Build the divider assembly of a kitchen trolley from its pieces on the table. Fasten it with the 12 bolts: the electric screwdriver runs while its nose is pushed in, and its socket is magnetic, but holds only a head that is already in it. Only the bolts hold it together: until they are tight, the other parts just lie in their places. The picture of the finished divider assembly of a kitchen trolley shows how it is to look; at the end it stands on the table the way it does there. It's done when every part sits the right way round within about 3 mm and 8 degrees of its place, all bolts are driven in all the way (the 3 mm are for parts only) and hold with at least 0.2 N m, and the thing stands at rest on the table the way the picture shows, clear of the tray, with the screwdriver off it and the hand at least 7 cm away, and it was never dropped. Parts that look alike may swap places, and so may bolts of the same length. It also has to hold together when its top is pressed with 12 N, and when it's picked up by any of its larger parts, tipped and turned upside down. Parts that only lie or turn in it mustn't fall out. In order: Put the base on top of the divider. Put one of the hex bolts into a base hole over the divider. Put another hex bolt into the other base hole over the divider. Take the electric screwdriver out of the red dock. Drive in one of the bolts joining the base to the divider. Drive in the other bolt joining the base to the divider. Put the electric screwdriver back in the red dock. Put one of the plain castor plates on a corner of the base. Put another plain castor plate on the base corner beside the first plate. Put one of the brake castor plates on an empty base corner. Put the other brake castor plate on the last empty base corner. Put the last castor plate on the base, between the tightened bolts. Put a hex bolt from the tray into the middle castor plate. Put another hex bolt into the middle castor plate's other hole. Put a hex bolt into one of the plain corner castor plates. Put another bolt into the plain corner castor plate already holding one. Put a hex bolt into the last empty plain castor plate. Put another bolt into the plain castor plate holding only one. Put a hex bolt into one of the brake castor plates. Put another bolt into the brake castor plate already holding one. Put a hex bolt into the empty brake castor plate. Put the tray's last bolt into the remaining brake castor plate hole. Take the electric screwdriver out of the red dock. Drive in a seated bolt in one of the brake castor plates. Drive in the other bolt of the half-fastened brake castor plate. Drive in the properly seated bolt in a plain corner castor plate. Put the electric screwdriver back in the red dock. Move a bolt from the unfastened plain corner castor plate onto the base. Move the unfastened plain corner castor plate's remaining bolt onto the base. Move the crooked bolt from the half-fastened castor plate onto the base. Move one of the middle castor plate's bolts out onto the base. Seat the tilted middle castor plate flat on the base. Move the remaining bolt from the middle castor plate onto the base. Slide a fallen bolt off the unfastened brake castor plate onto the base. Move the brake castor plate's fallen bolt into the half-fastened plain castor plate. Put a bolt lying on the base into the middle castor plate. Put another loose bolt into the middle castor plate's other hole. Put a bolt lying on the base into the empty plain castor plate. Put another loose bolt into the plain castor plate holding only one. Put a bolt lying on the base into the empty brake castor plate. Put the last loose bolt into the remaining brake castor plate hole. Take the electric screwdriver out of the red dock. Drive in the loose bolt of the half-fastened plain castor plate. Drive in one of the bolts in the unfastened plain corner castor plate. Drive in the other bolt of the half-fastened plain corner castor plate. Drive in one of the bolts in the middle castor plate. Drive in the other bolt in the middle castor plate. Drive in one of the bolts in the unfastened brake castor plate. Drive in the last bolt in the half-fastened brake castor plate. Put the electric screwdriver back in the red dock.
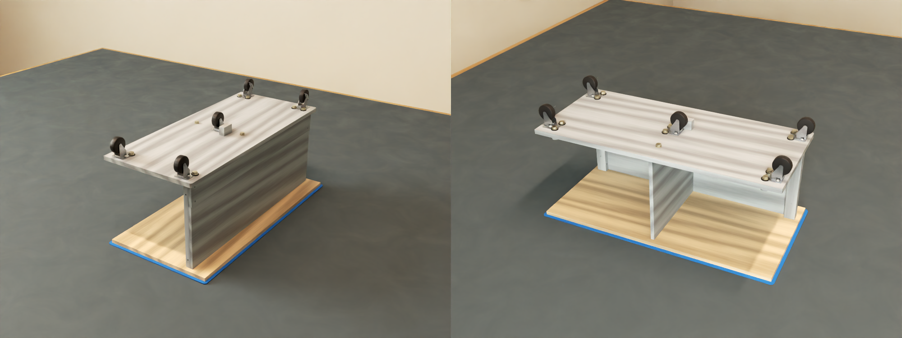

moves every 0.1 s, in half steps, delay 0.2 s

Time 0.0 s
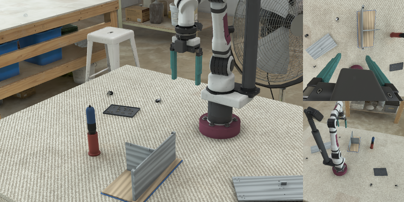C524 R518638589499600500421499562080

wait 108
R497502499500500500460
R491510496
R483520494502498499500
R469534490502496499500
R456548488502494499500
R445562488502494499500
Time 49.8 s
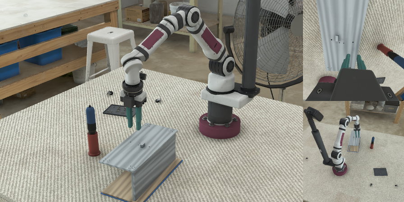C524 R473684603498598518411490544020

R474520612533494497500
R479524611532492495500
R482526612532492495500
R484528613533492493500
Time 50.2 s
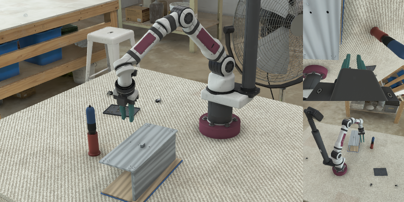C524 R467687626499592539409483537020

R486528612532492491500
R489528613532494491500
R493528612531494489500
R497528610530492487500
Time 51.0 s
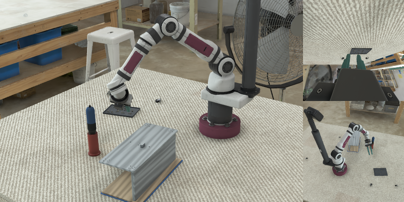C524 R462699673504568573403484520020

R510526610526494485500
R514526608526494485500
R514524600523492484500
R514522589520492486500
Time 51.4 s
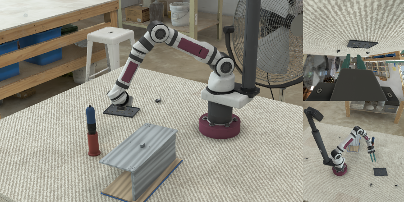C524 R463705696508552585401491515020

R513518571515494489500
R511512547509496492500
R506506527
hold
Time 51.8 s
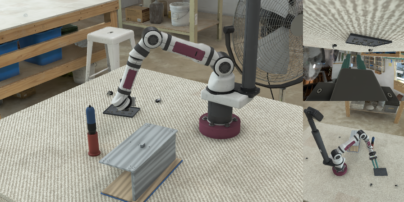C524 R465709714509541591401499510020

hold
hold
R500502500502500499500
hold
R500500500
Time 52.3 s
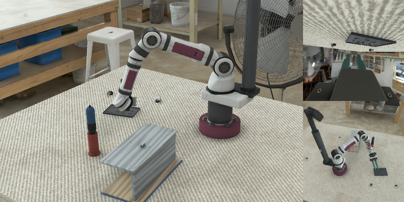C524 R466709716509540591400499510020

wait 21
R500500500500500500494
R500504500
R500512500
R502524499500498500496
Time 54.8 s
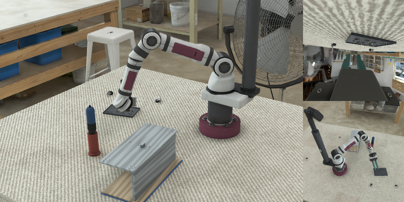C524 R466710716509539592400500510020

R503534501500496500500
R504538502500496500500
R503536505498496501500
R502530503
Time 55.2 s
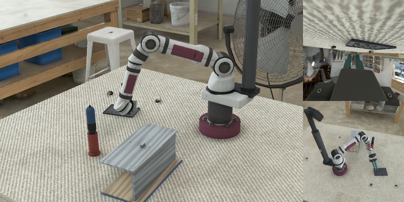C524 R466714716508539592400500508012

R502522503
R501514502
R501508502
hold
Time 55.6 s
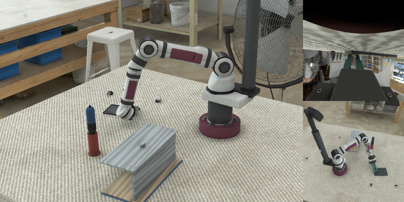C524 R467721717506539592400499507012

R501502502500500500496
hold
R500502500
R500502500500500500497
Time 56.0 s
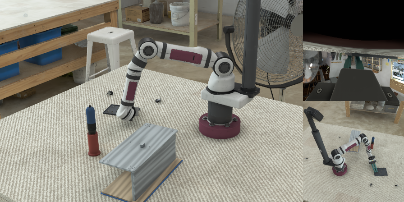C524 R467721717506539592400499507012

hold
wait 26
R500500500
R500496500
R500490500
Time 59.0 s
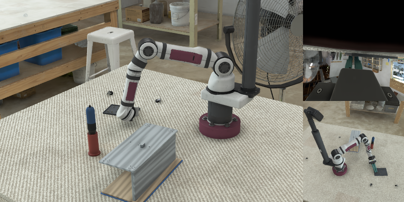C524 R467721717506538592400499507006

R498480497498500501500
R497472488497502502500
R496466472493504508500
R493464456492508514500
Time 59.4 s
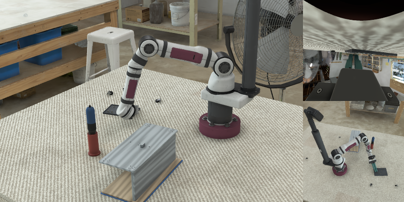C524 R467718716506539592400499507006

R491466432486512520500
R491470413481514523500
R492472403478514526500
R494472397477516527500
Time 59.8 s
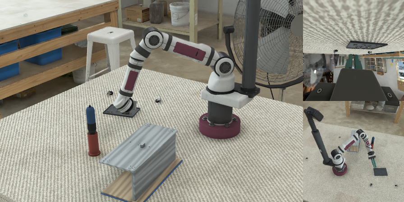C524 R465711705506548588402488513006

R495472395476518526500
R496470394473518525500
R499470394473518525500
R502470395473518525500
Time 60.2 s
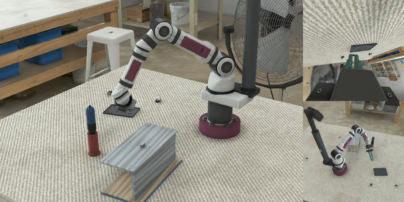C524 R464705683504563577407474527006

R504468394470518524500
R508468394470518524500
R511468395469518522500
R512468396470518520500
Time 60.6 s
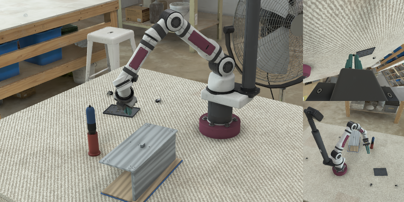C524 R465698661500578562417465544006

R512466394469516518500
R517468393469516518500
R521470393468518516500
R524472394469518514500
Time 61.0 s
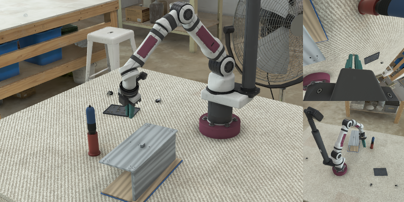C524 R468691638494589545429465560006

R529474393469516514500
R533476393468516512500
R536480394468516509500
R538486395469516506500
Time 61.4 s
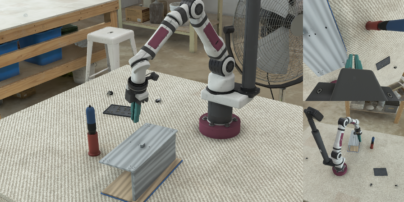C524 R474685616487596525440472575006

R539490396468516505500
R541494403469514502500
R536504419474512499500
R527516438478510499500
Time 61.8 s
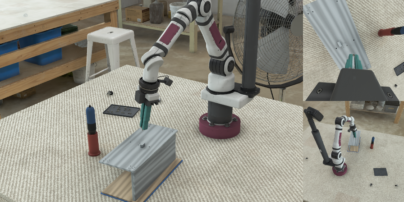C524 R483682595485599506451487586006

R514524460486506499500
R506526478
R501522490
R498516497
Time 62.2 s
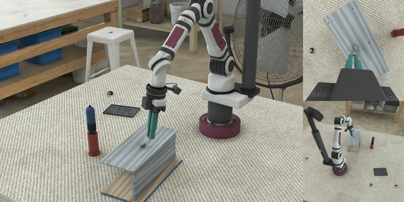C524 R488685583485599495456498590006

hold
hold
R500500500
hold
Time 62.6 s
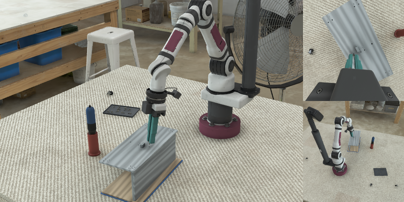C524 R488688583485599494456498590006

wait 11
R500502500
R498506501
R498508501
R497508499
R500506500
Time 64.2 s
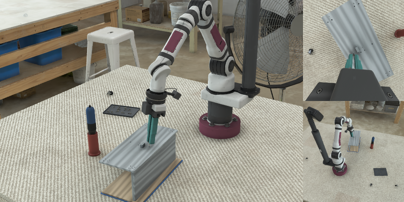C524 R487689583485599494456499590006

R500506500
R500506500
hold
hold
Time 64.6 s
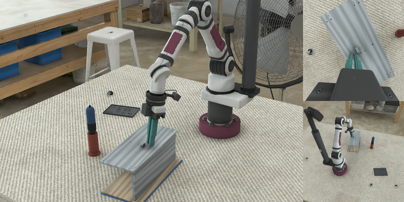C524 R487690583485599494456499590006

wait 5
R502500499
R501502497498500501500
R501504497
hold
R500504500
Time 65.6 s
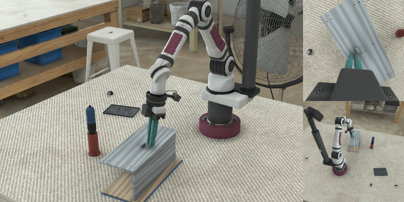C524 R487691582485599494455499590006

R500504500
R500504500
R500504500
hold
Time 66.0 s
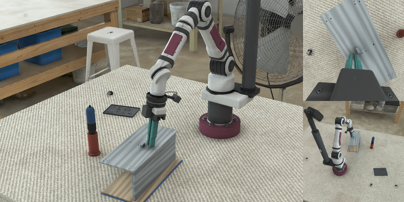C524 R487692582485599494456499590006

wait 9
R499502503500502500500
R499502503500506500500
R500502500500510500500
R500502500502514499500
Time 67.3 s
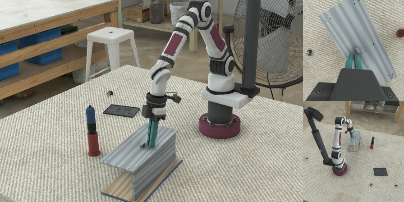C524 R487692583485599493457499590006

R498502501502518499500
R499502503500518500500
R501502502500518500500
R500502500500520500500
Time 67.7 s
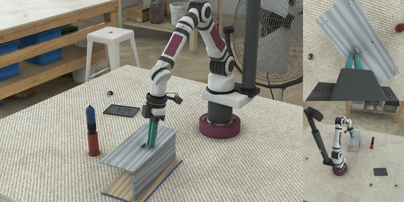C524 R487692583485599496467499594006

R500502500500516500500
R500502500500508500500
hold
hold
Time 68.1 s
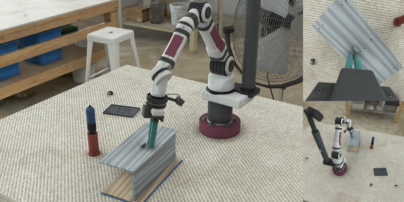C524 R488692583484599497478500598006

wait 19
R499502503500500500504
hold
hold
R500496500
R502492499
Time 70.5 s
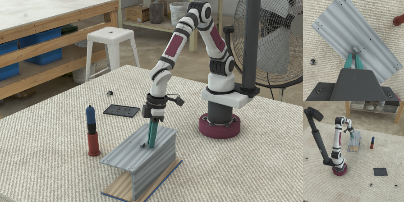C524 R487692583484599497478500598010

R502484499
R503474501502502499510
R497468511501506497500
R492468526499512494500
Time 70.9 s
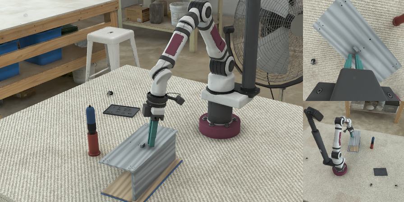C524 R488691583484599497479500598010

R482478545497520488500
R471488563496528481500
R463496577492534479500
R461504585491540477500
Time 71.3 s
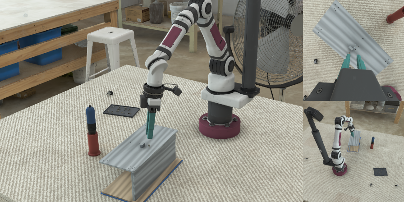C524 R486684588489599497487501599020

R463510588490542475500
R464514590489542476500
R465516592489542476500
R465518592487542477500
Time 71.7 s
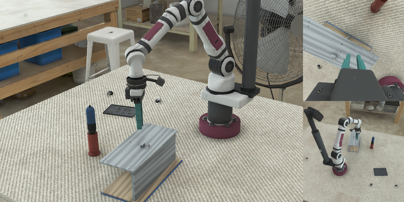C524 R478685605505600491515508598020

R467520591485542478500
R470522591486542480500
R475524593485542481500
R478526594483542482500
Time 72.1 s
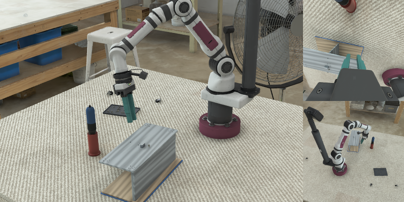C524 R470688624517596477546513588020

R480526593484542484500
R481528594482542485500
R483528595480542486500
R487528593480542486500
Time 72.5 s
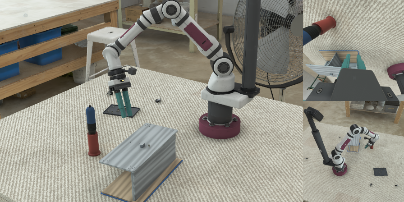C524 R465693644520589459572515568020

R489526594480542489500
R495526595479542491500
R496526597479544491500
R498526596479544491500
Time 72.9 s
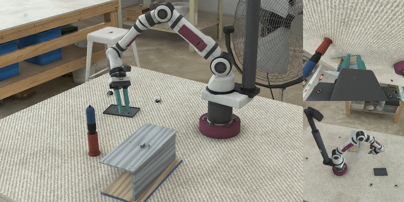C524 R462699663514579440590515540020

R500528597479544491500
R503528597478544494500
R505530596478544494500
R507530595478544494500
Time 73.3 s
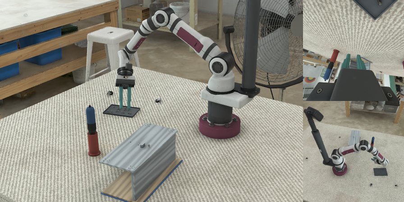C524 R461704684497567426599512507020

R509532596479544496500
R512532597480544498500
R513532587480540498500
R512530574483536498500
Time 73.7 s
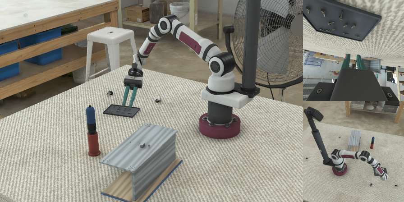C524 R462710704475555420596507474020

R510524554490526499500
R507516535495518499500
R504510519497510499500
hold
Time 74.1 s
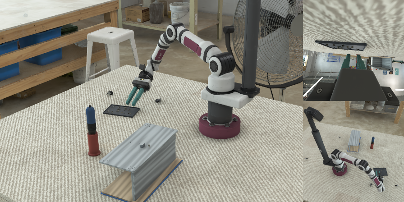C524 R465715720456545423587501451020

hold
hold
hold
hold
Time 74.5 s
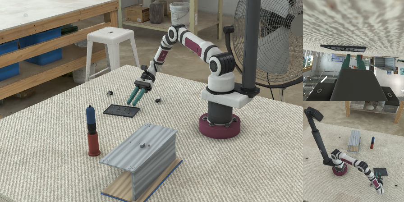C524 R465717722452544424585500447020

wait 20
R499502498500504500500
R498504497500508500494
R495508496500510500500
R495512496500512500500
R494516494500512500504
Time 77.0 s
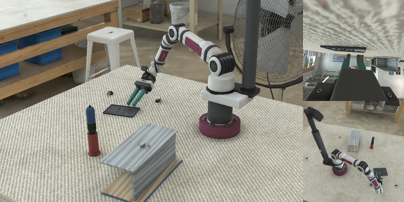C524 R465717721450544426583500444020

R495516496500512500500
R495514496
R496510498
R497508499
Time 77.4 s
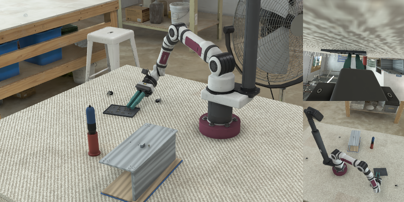C524 R464720720443544430578500437013

R500504500500500500503
hold
R502502499502500499496
hold
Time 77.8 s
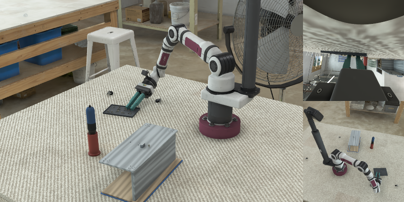C524 R463721720443544430578500437016

R500502500500500500496
hold
R500502500500500500497
hold
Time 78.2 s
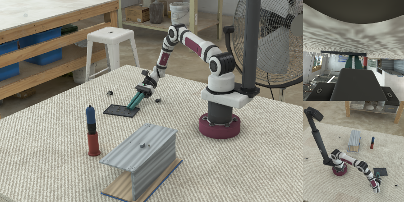C524 R463721720443544430577500437007

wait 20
R500500500
R500496500
R501488497502498499500
R499478494503496501500
R496470486505492504500
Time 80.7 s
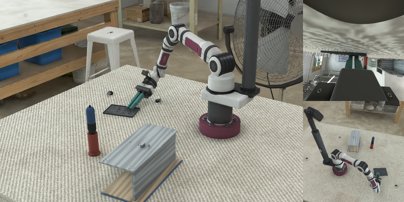C524 R463721720443544430577500437006

R492466470509482511500
R488468451514470517500
R487470434518458524500
R487474422520450527500
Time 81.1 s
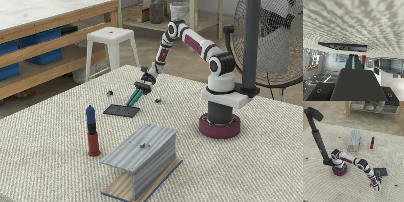C524 R463716717446545429581506442006

R488476415522446531500
R490478411522444534500
R491478413520442535500
R492478414520442535500
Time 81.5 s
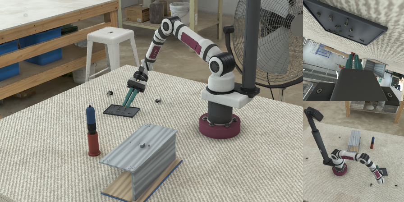C524 R460710701463548420592529475006

R495478415520444535500
R495480415517444534500
R496480417517442534500
R500480419516442535500
